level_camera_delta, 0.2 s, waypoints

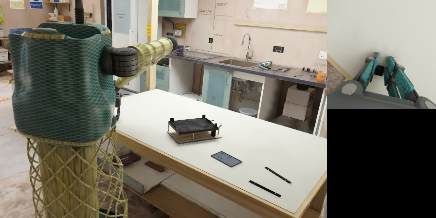R -317 776 1948, 0 100 0, 100 0 -7, 24. Base. Camera 800, 1 34 94, 100 -4 0

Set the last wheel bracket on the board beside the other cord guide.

R499492500500500500499 B500500500
